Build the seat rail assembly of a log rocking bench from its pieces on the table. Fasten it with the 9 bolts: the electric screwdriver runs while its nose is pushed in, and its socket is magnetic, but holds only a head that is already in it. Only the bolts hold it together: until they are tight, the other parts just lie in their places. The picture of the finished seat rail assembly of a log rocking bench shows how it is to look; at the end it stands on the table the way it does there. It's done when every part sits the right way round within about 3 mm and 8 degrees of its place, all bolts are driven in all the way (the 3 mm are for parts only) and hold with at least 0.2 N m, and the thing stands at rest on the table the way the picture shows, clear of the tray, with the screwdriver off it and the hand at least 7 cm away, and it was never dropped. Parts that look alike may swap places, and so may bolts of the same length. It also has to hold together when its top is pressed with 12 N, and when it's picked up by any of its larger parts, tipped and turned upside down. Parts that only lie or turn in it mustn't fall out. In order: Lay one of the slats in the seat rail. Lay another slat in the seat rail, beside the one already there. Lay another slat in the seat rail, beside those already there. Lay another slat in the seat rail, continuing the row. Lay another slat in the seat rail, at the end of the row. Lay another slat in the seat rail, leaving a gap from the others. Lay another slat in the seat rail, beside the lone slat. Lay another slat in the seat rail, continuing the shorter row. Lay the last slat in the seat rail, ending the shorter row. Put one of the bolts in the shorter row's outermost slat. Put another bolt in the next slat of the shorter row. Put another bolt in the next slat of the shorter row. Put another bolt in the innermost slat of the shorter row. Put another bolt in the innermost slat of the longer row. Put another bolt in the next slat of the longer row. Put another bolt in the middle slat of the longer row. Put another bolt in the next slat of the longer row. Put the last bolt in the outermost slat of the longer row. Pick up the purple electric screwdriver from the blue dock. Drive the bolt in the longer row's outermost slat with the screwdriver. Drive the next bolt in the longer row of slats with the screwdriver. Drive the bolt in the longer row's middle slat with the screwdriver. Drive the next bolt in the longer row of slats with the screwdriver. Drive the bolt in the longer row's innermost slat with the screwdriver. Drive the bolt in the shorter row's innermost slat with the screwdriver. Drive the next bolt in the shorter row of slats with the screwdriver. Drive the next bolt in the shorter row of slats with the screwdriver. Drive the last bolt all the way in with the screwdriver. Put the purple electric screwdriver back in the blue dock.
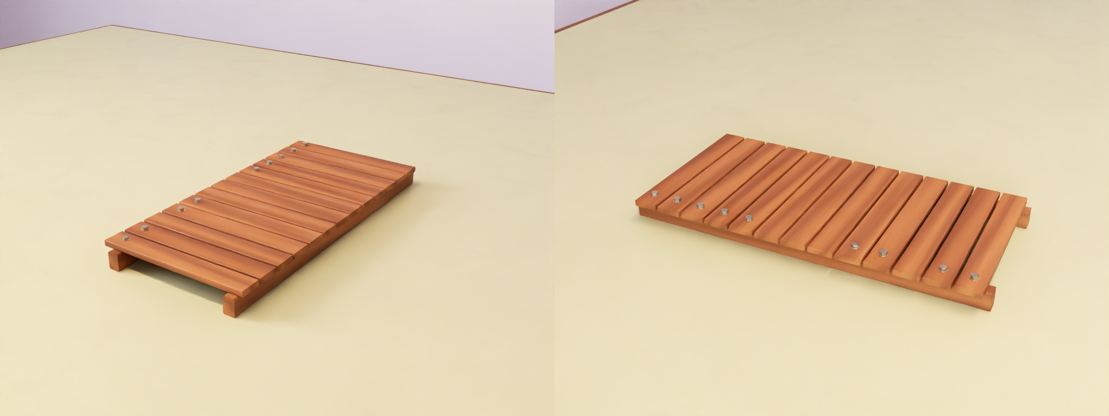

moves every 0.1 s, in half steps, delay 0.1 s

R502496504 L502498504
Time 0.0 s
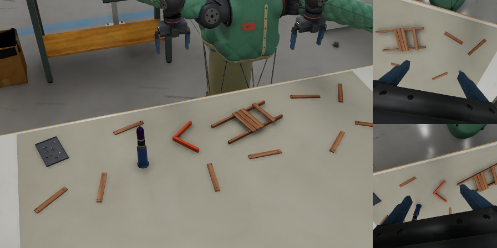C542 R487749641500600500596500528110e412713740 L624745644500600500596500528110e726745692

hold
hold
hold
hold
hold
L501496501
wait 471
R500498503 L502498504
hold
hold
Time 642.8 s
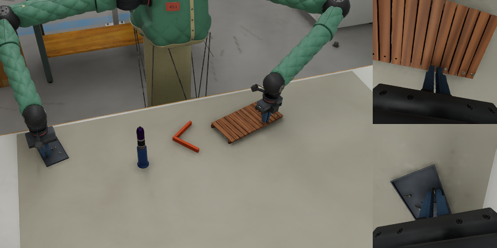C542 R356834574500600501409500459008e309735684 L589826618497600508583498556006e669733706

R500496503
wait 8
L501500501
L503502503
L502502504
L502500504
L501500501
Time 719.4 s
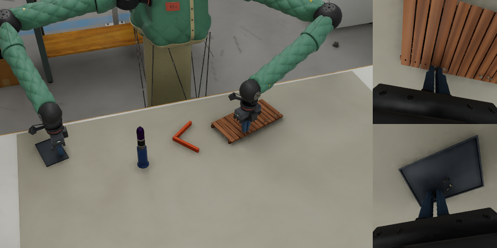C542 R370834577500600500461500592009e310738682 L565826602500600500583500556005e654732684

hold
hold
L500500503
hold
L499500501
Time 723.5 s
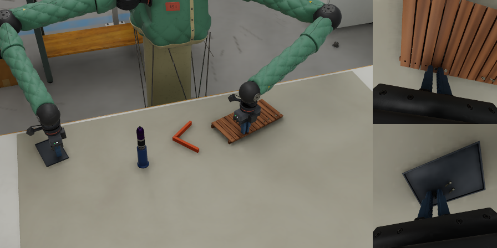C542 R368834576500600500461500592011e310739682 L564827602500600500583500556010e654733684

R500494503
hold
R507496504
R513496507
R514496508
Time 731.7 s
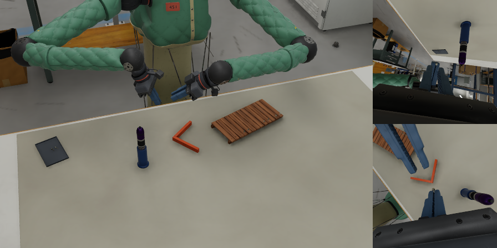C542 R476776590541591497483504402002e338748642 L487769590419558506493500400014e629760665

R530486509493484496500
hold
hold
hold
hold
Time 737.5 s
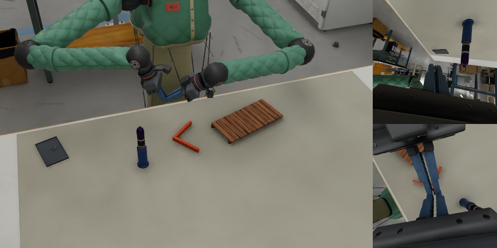C542 R481774591543590497493500400012e342749638 L483771591418558506493500400004e626762663

R497494503 L503496503501498501500
R482482502500502503500 L523488502508494497500e509486503
R460472501502504504500 L547484503515488490500
R431484501503506506500 L565496506526476481500
R407510500505510510500 L571518512537468475500
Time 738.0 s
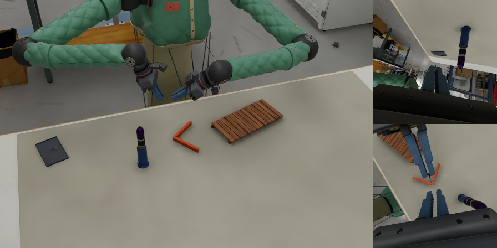C542 R475771591541591497491501400009e340747640 L490770591421561505500508400004e630758665

R395528501506512511500 L575530510542462473500e534450516
R398538501506512511500e450488557 L573536510540460472500
R400540499506512511500 L573538510537460472500
R397536499506512511500 L574540512536458473500
R395538498505512510500 L574544512533454473500
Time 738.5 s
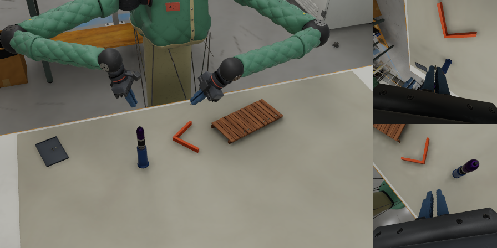C542 R447780590532595498479505402009e324742657 L509779593437577504541538417004e640744671

R397534496503510511500 L573542510532454472500
R395534498505510513500 L571538509529452472500e513462509
R392534498505512513500 L573538510526450472500
R397534496503512511500 L571536509523450472500
R395534495503512511500 L571538506522448474500e506472505
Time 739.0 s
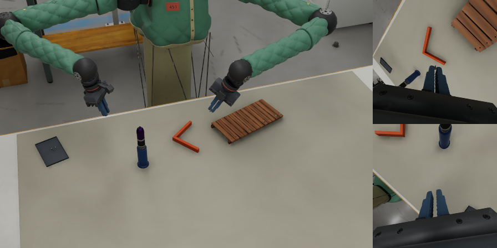C542 R418790589523597499469506405009e313737674 L528791596457590503581540456004e647734677

R394536496503514511500 L572538507520446475500
R395534501500512511500 L570536510516446474500
R395534503502512513500 L570540513515446473500
R395532501503512511500 L568542512513446474500e500482500
R395534498502512510500e491494524 L565546509509444476500
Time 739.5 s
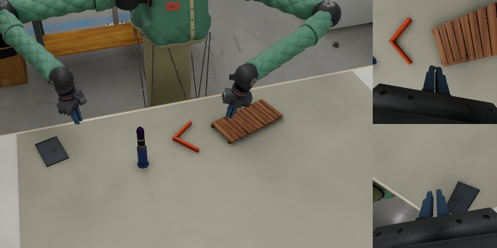C542 R389801588512599500457505410009e307731688 L547802597479598501597521509004e651727681

R398538495500512511500 L561550508506444473500e493492493
R405550496502512513500e496506510 L550558508505446474500
R411558496502514513500 L535556503501452479500
R434570501500512511500 L520556505500468486500
R463576504500508508500 L509548505
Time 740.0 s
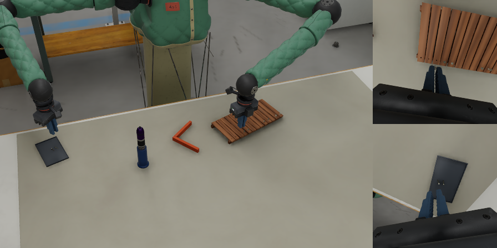C542 R363815587503600501447502415009e304728695 L560817598499600500584500554004e651724680

R486560503 L503522503
R497542503500502503500
R500518503499502501500 L500496503
R502504504
hold
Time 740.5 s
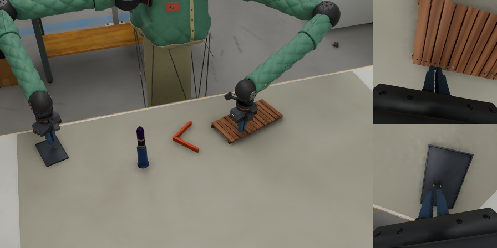C542 R360828587500600501444501417009e305730693 L560822599501600500583499556004e650728679

R501496501
hold
hold
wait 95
L501500501
L501506501
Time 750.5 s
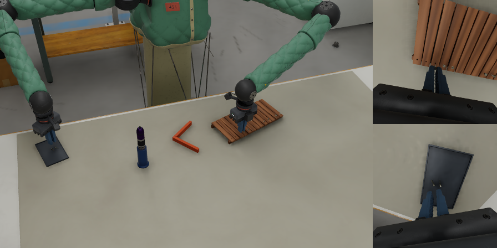C542 R360828587500600501444500417009e305730693 L560822599500600500583499556004e650728679

L500512503
L500512503
L501510501
L501506501
L500504503
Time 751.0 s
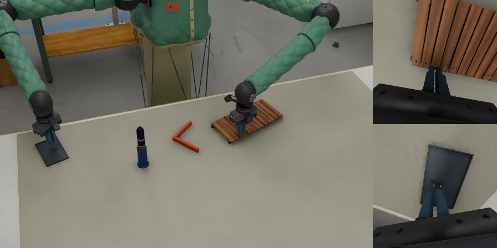C542 R360828587500600501444500417009e305730693 L560825598500600500583499556004e650730679

hold
hold
hold
hold
hold
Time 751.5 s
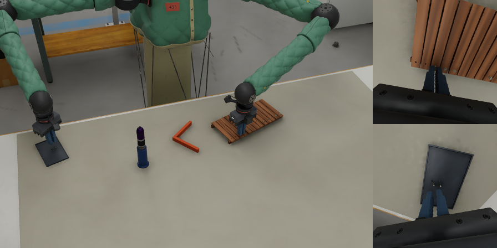C542 R360828587500600501444500417009e305730693 L560826599500600500583499556004e649730679

hold
hold
hold
hold
L502500504
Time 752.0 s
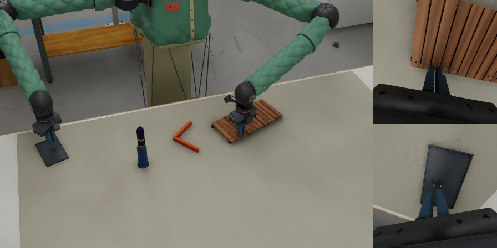C542 R360828587500600501444500417009e305730693 L560826599500600500583499556004e649730679

hold
L501500501
L501500501
L500502503
L500502503
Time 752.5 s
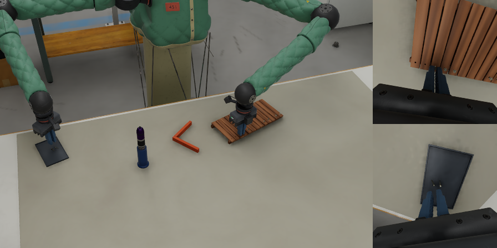C542 R360828587500600501444500417009e305730693 L560827599500600500583499556004e649730679

hold
L501500501
hold
hold
hold
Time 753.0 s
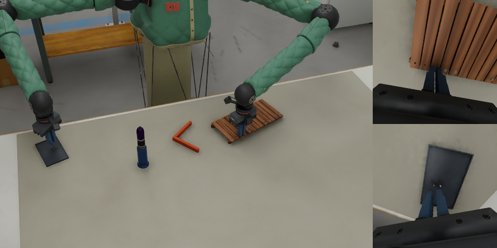C542 R360828587500600501444500417009e305730693 L560828599500600500583499556004e649731679

L502498504
hold
hold
hold
hold
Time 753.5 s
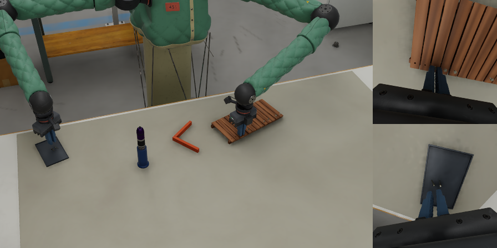C542 R360828587500600501444500417009e305730693 L560827599500600500583500556004e649731679

hold
hold
L501500501
hold
hold
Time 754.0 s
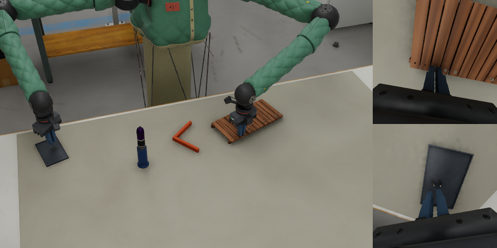C542 R360828587500600501444500417009e305730693 L560828599500600500583500556004e649731679

hold
hold
L500498503500498500514
L500498503500498500506
hold
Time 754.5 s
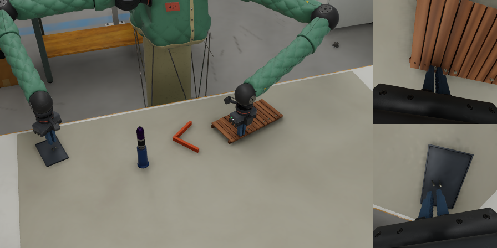C542 R360828587500600501444500417009e305730693 L560828599500600500583499556016e649731679

hold
hold
hold
L501494501
L501482501
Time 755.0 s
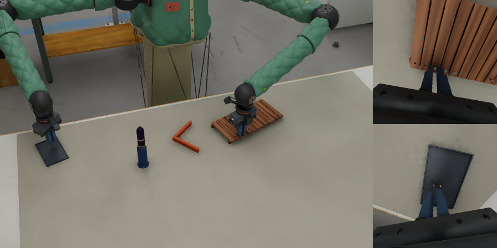C542 R360828587500600501444500417009e305730693 L560828599500600500583499556010e649731679

L500468503
L500464503e494484495
Re504510487 L501466501
L501478501
hold
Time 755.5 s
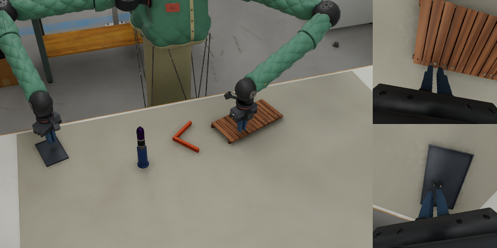C542 R360827587500600501444500417009e305731694 L560820599500600500583500556010e650727679

hold
hold
hold
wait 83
R501496501500514500500
R503496500500536500500
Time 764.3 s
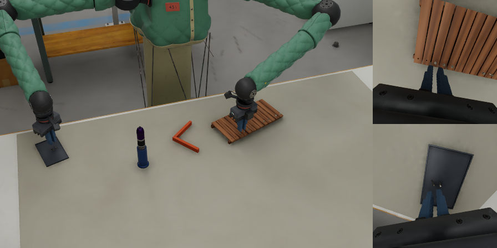C542 R360828587500600501444500417009e305730693 L560820599500600500583499556010e650726679

R506496500500554500500
R506496500499560501500
R506496500499562501500
R506496500500562500500
R504496498500564500500
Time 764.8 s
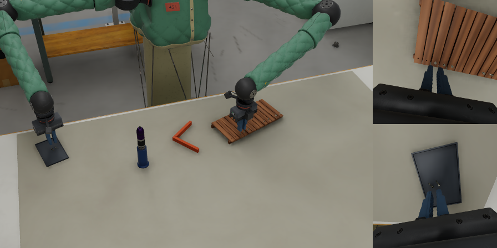C542 R361828586500600500413500451009e305731693 L560820599500600500583499556010e650726679

R503496500500564500500
R504496501500564500500
R506496500500564500500
R507496498500564500500
R506496500500564500500
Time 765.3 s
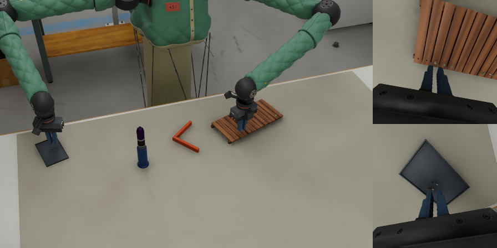C542 R362828586500600501400500509009e305731692 L560820599500600500583499556010e650726679

R506496500500562500500
R506496500499562501500
R504496498499562501500
R506494500500562500500
R506494500500564500500
